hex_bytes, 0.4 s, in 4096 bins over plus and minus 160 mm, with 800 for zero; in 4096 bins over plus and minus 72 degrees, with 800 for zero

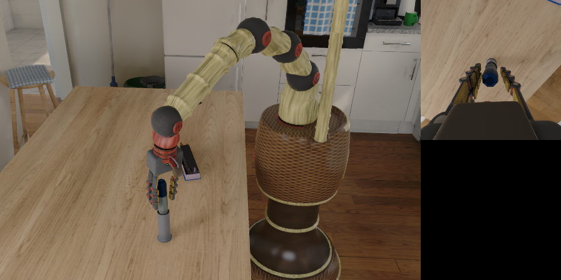R -134 779 1024, -9 99 12, 83 1 56, 50. Base. Camera 944, 1 49 87, 100 -1 0

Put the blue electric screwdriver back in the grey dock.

8837EE4908008008009F9800800800
